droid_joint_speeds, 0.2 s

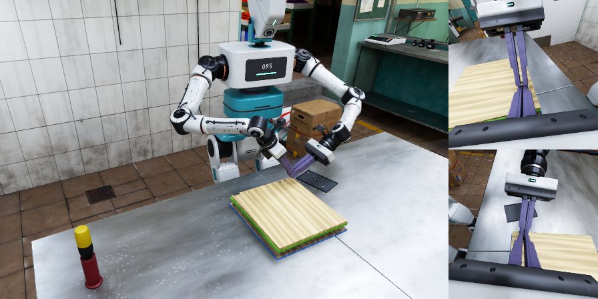R joints 56 38 -60 94 90 -71 -46, 484 -59 875, 0 60 -80, 100 0 0, 6. L joints 60 33 -81 85 -64 42 -65, 484 -46 848, 0 -84 -54, -100 0 0, 2. Torso joints 354. Base. Camera 1407 -735 1555, -81 35 -47, 39 92 2

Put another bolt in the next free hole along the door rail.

[0.00, 0.00, 0.00, 0.00, 0.00, 0.00, 0.00, 0.95, 0.00, 0.00, 0.00, 0.00, 0.00, 0.00, 0.00, 0.88, 0.000, 0.000, 0.000, 0.00]
